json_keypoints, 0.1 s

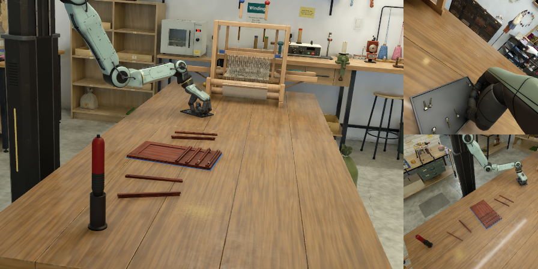R 505 480 -1, -2 0 -100, 100 9 -2, 0, tips 23 48 127, 25 65 129, 8 52 81, -13 49 72. Base. Camera 1140 -1741 566, -26 93 -28, 96 29 7
{"arm": {"points": [507.0, 479.9, 119.3, 494.7, 478.8, -0.5, 514.6, 480.6, -0.9], "thumb": [22.5, 47.9, 126.7], "index": [25.1, 65.2, 128.6], "middle": [8.1, 52.0, 80.5], "ring": [-13.3, 48.9, 71.8]}, "base": [0.0, 0.0, 0.000]}

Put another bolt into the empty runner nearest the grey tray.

{"arm": {"points": [507.1, 480.3, 119.3, 494.6, 479.2, -0.5, 514.9, 481.0, -0.9], "thumb": [22.5, 50.8, 126.2], "index": [25.1, 62.5, 128.0], "middle": [8.1, 51.9, 77.8], "ring": [-13.3, 49.9, 68.9]}, "base": [0.2, 0.0, 0.000]}
